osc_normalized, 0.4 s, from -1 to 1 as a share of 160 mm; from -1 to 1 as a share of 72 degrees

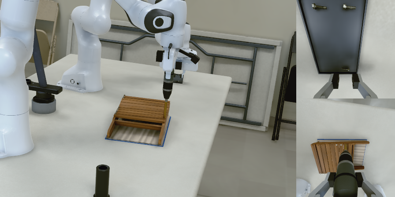R 522 -18 245, 0 0 -100, 11 -99 0, 37. L 446 656 39, 0 0 -100, 99 14 0, 25. Camera 830 -1692 751, -21 92 -34, 97 25 8

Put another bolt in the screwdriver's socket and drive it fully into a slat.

[0.000, 0.000, 0.000, 0.000, 0.000, 0.000, 0.97, -0.002, 0.007, -0.038, 0.000, 0.000, -0.109, 0.39]
